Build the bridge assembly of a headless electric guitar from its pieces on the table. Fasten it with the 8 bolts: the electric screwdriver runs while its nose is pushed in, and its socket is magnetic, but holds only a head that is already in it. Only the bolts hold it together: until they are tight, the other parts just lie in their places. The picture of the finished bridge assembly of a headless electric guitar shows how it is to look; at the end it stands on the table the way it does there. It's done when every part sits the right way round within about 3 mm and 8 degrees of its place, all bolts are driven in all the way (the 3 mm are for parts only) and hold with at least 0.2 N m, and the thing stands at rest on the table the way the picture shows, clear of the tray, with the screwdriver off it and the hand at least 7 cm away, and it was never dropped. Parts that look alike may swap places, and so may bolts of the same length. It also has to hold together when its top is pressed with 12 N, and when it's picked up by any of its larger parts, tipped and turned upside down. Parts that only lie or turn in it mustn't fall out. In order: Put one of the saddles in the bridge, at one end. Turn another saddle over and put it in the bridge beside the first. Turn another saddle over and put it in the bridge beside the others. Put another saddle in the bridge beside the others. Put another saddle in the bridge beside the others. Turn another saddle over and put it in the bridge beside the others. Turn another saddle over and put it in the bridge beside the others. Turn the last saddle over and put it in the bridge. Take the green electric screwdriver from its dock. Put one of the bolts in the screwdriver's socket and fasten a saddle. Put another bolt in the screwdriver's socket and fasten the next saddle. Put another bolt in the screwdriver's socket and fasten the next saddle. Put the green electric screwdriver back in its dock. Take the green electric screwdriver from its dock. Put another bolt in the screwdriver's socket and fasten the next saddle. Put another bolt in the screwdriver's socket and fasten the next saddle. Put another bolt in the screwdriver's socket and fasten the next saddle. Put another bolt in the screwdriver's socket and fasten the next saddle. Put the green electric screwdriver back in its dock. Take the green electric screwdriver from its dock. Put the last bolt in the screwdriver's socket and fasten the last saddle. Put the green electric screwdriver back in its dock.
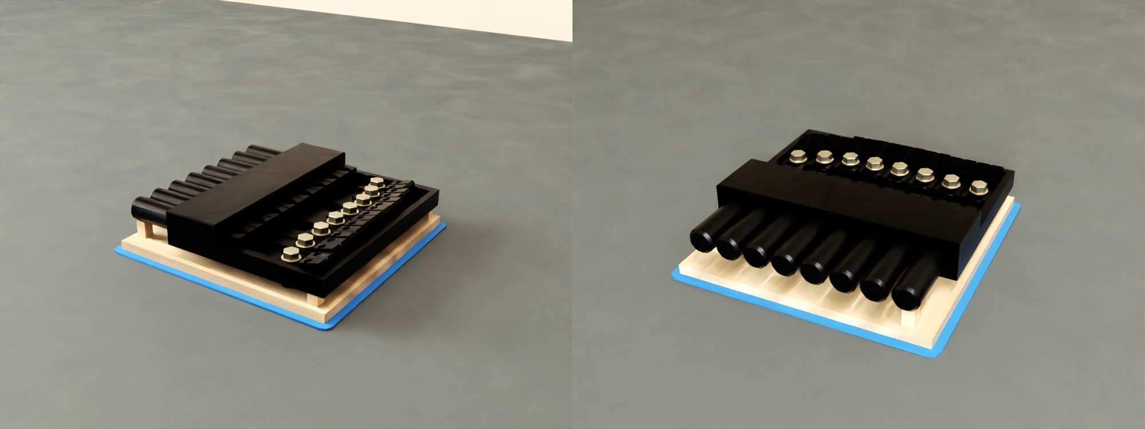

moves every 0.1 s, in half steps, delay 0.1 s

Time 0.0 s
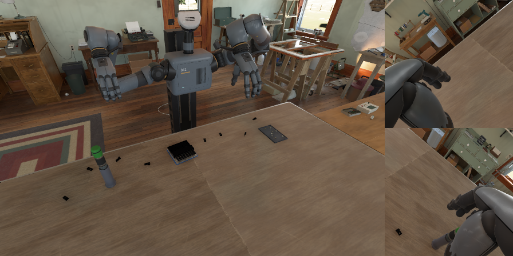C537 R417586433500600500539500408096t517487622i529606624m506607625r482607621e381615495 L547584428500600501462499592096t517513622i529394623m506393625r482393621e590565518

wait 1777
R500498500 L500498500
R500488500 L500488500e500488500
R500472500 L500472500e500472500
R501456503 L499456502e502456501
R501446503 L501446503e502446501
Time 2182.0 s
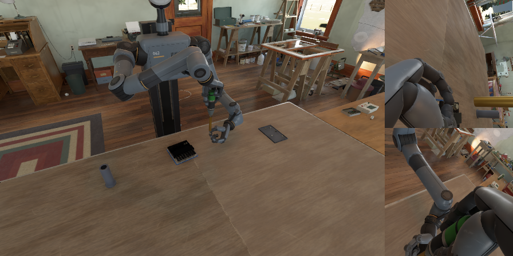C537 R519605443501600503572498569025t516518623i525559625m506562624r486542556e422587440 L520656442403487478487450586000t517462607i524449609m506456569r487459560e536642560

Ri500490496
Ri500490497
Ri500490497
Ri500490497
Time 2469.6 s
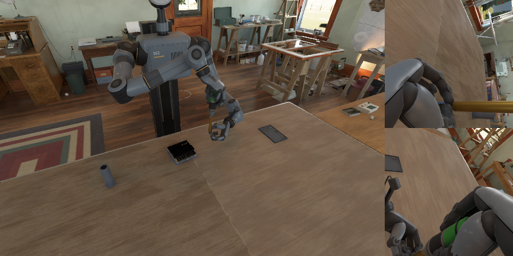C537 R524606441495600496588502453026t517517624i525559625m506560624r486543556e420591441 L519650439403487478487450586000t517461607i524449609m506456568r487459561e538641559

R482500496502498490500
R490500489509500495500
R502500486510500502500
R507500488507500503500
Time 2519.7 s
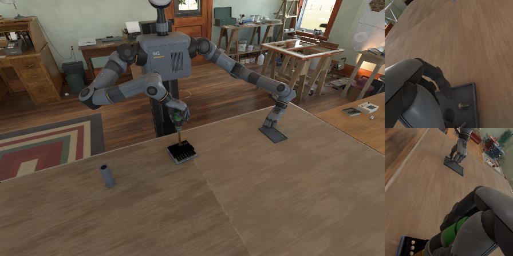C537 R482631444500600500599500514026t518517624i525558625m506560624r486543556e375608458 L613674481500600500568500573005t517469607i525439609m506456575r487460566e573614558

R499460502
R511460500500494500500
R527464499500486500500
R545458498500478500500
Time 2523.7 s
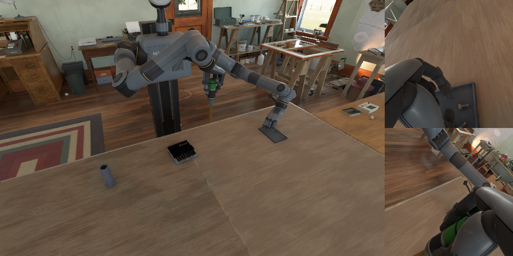C537 R520591443500600501572499570026t517517624i524558625m506560624r486543556e427583440 L613674481500600500568500573005t517469607i525439609m506456575r487460566e573614558

hold
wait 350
L499500502t500494500i500504500
L496500505i500505500
L495502507500502500500
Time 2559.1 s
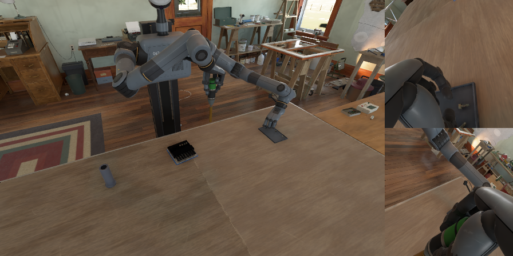C537 R520591443500600501572499570026t517517624i524558625m506560624r486543556e427583440 L613674481500600500568500573003t517468607i525440609m506456575r487460566e573614558

L495504507t500497500i500505500
L495504507500502500500t500498500i500505500
L495504507500502500500t500497500i500505500
L495504507500502500500t500497500
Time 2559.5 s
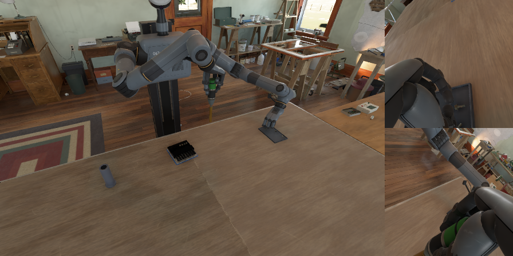C537 R520591443500600501572499570026t517517624i524558625m506560624r486543556e427583440 L612675482500600500569500572000t517462608i525447609m506456575r487460566e572614560

L494502508500502500500t500496500
L492502508500502500500t500499499i500502499m500500499r500499499
L494502508500502500500m500500498r500499498
L495504507500502500500t501499499i500503499m500500497
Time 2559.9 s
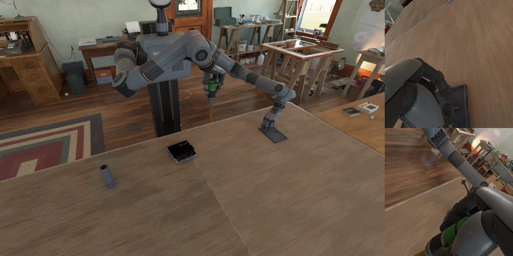C537 R520591443500600501572499570026t517517624i524558625m506560624r486543556e427583440 L611675484500600500570500571000t517460608i524448609m506456575r487460566e572614561

L498506504r500500498
L500508500m500500498
L500506500t500498499
L498506499r500500499
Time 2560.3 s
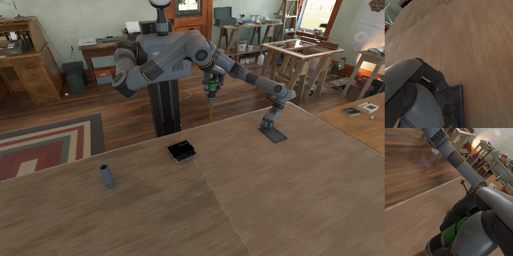C537 R520591443500600501572499570026t517517624i524558625m506560624r486543556e427583440 L610677484500600500571500571000t517461608i524450609m506456572r487459564e571615561

L497508501
L500506500
hold
L500500500
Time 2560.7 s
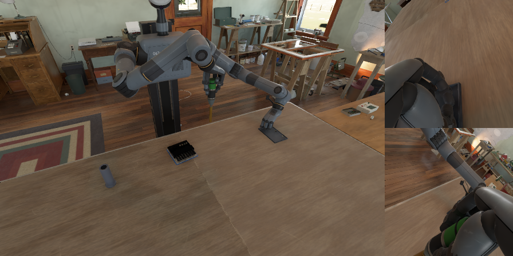C537 R520591443500600501572499570026t517517624i524558625m506560624r486543556e427583440 L610678484500600500571500571000t517461608i524450609m506456571r487459563e571615561

hold
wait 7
L500500500
L502500496
L502500495
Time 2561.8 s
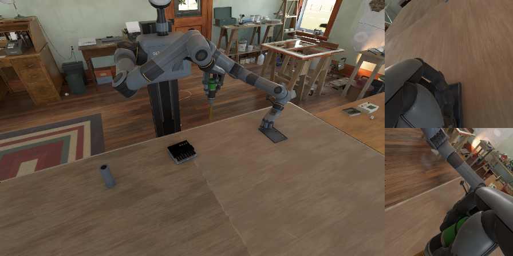C537 R520591443500600501572499570026t517517624i524558625m506560624r486543556e427583440 L610678484500600500571500571000t517461608i524450609m506456571r487459563e571615561

L502502495
L501502494
L501500492
L502498495
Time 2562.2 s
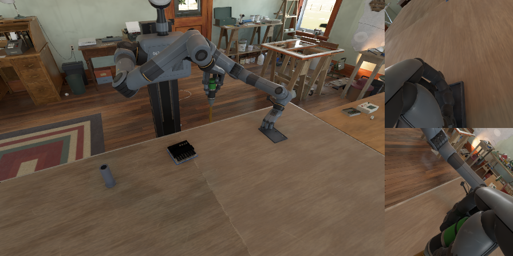C537 R520591443500600501572499570026t517517624i524558625m506560624r486543556e427583440 L611678483500600500571500571000t517461607i524450609m506456571r487459563e571615559

L500490500
L507480494t501499499i500500499
L527472475t500502500i500496500m500500501r500500501
L534474467t501506501i501491500m500500503r500500503
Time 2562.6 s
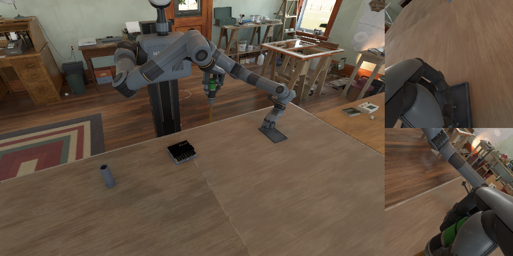C537 R520591443500600501572499570026t517517624i524558625m506560624r486543556e427583440 L612676481500600500571500571000t517461607i524449609m506456571r487459563e572614558

L520486480t500507500i501490500m500500504r500500504
L504496495
hold
hold
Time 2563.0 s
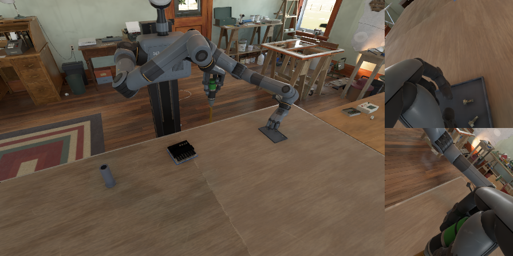C537 R520591443500600501572499570026t517517624i524558625m506560624r486543556e427583440 L616673477500600500571500570004t517468607i525439609m506456575r487459567e574612551

hold
hold
hold
hold
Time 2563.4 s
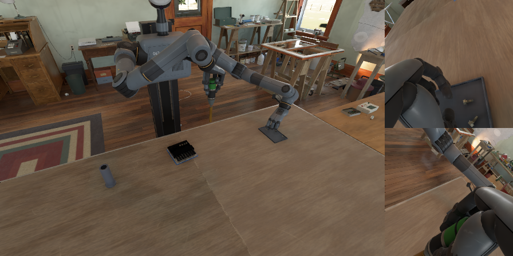C537 R520591443500600501572499570026t517517624i524558625m506560624r486543556e427583440 L616673477500600500571500571005t517468607i525439609m506456575r487459567e574612551

hold
hold
hold
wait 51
L497500503500498500500
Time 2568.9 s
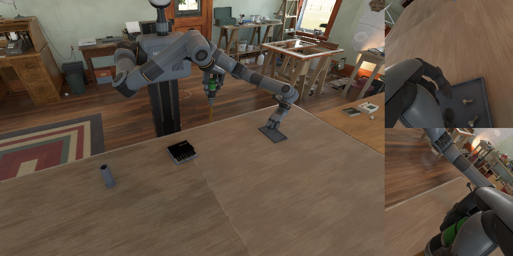C537 R520591443500600501572499570026t517517624i524558625m506560624r486543556e427583440 L616673478500600500571500571005t517468607i525439609m506456575r487459567e574612551

L490502507500494500500
L490502509500490500500
L490500509500490500500
L493500506
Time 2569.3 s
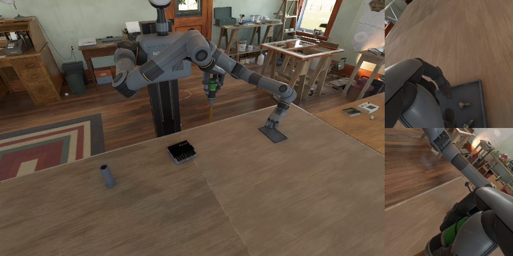C537 R520591443500600501572499570026t517517624i524558625m506560624r486543556e427583440 L615674479500600500567500574005t517468607i525439609m506456575r487459567e573613555

hold
hold
hold
hold
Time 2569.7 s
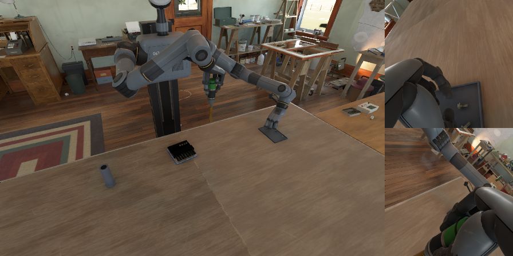C537 R520591443500600501572499570026t517517624i524558625m506560624r486543556e427583440 L614674479500600500566500575005t517468607i525439609m506456575r487459567e573614556

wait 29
Lt500498500i500501500
L498502504t501497500m500500499r500500499
L496504505m500500498r500500498
L493506506m500500497r500500497
L492506508m500500497
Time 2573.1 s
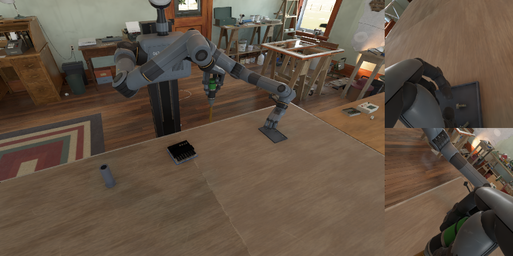C537 R520591443500600501572499570026t517517624i524558625m506560624r486543556e427583440 L614674480500600500566500575002t518466607i525440609m506456574r487459566e572614557

L492508508500502500500i500501500r500500498
L493506506
L493506506t499501500m500500503r500500503
L493504506
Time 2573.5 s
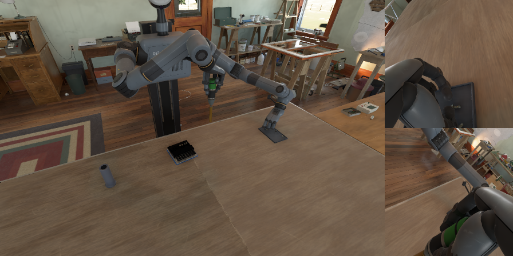C537 R520591443500600501572499570026t517517624i524558625m506560624r486543556e427583440 L612676481500600500567500574000t518465607i525440609m506456571r487459563e572615559

L493506506m500500503
L497508503
L499508502
L500508500
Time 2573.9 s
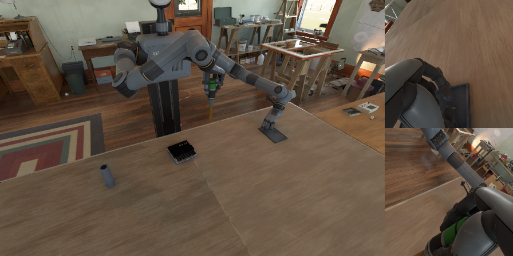C537 R520591443500600501572499570026t517517624i524558625m506560624r486543556e427583440 L611677482500600500567500574002t517466607i525440609m506456575r487459567e571615560

L500506500
L500504500
L500502500
L498502499
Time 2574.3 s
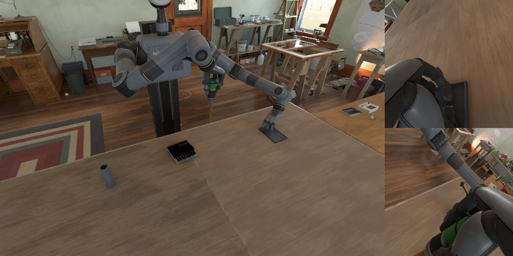C537 R520591443500600501572499570026t517517624i524558625m506560624r486543556e427583440 L611679482500600500567500574002t517466607i525440609m506456575r487459567e571616559

L498502499
L500502500
L499504502
L499504502
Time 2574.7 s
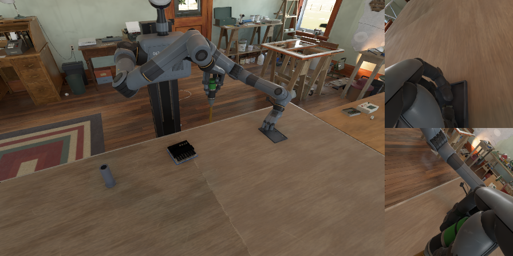C537 R520591443500600501572499570026t517517624i524558625m506560624r486543556e427583440 L611679482500600500567500574002t517466607i525440609m506456575r487459567e571616559

L500500500
Lt500501501
hold
L499500502
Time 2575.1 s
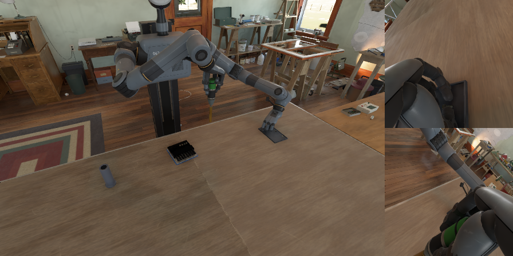C537 R520591443500600501572499570026t517517624i524558625m506560624r486543556e427583440 L611679481500600500567500574001t517466607i525441609m506456575r487459567e571616559

Lt500501501
hold
hold
Lt501502501
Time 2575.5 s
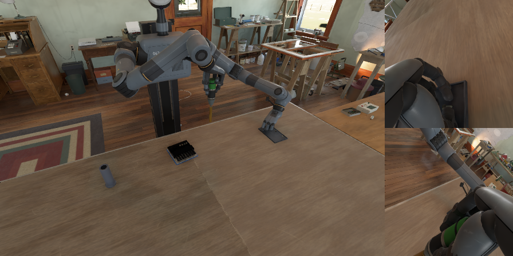C537 R520591443500600501572499570026t517517624i524558625m506560624r486543556e427583440 L611679482500600500567500574001t517466607i525441609m506456575r487459567e571616559

hold
hold
hold
Lt500499500i500502500
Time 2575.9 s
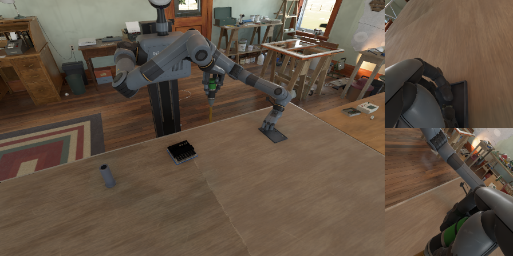C537 R520591443500600501572499570026t517517624i524558625m506560624r486543556e427583440 L611679482500600500567500574002t518467608i525441609m506456575r487459567e571616559

Lt499496500i499505500
Lt499495500
Li500505500
Lt500497500i500505500
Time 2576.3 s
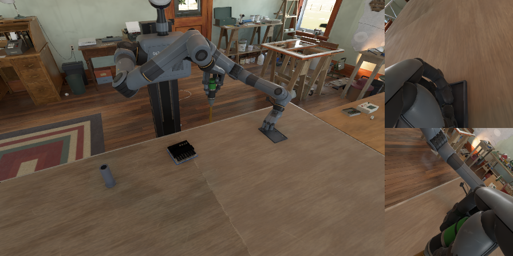C537 R520591443500600501572499570026t517517624i524558625m506560624r486543556e427583440 L611679482500600500567500574000t517463607i525445609m506456575r487459567e571616559

Lt500497500
Lt500500501i500500501
Lt501499499i500501499r500500499
Lt501498498i500503497m500500497r500500497
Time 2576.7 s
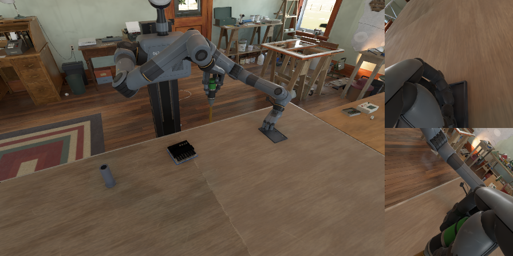C537 R520591443500600501572499570026t517517624i524558625m506560624r486543556e427583440 L611679482500600500567500574000t517461608i524448609m506456575r487459567e571616559

hold
Lt501496498i500504498m500500497r500500497
Lt501496499m500500497r500500497
Lm500500497
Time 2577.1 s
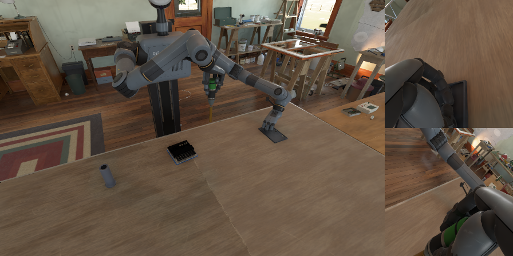C537 R520591443500600501572499570026t517517624i524558625m506560624r486543556e427583440 L611679482500600500567500574000t517462607i524448608m506456572r487459563e571616559

hold
hold
Lm500500499
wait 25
L499496502
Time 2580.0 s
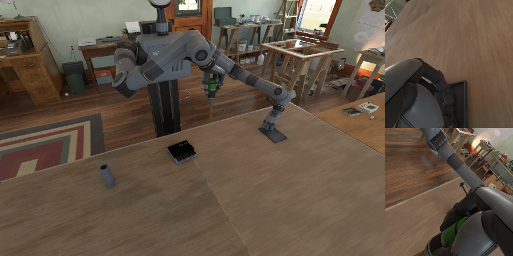C537 R520591443500600501572499570026t517517624i524558625m506560624r486543556e427583440 L611679482500600500567500574000t517461607i524448609m506456568r487459561e571616559

L499492502
L500486500
L500482500
L499478502
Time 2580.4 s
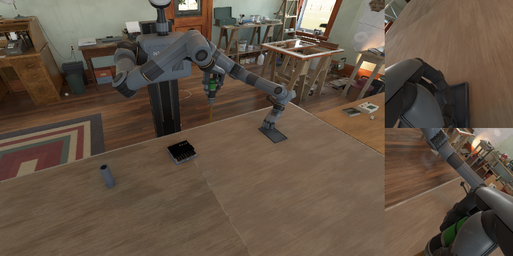C537 R520591443500600501572499570026t517517624i524558625m506560624r486543556e427583440 L611677482500600500567500574000t517461607i524448609m506456568r487459561e571616560

L497472501
L486474496492502499500
L469480491485506495500
L447482485476510494500
